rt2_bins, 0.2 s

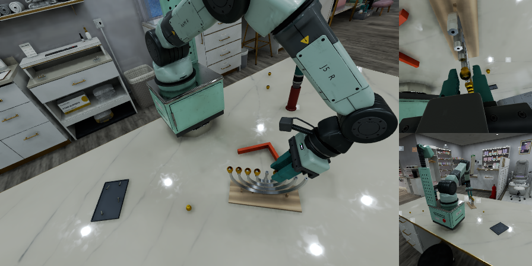R 477 17 895, -35 -39 -85, 73 -68 0, 25. Camera 637 -253 1330, -67 29 -68, 51 84 -15

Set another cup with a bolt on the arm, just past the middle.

0 128 128 128 128 128 128 170
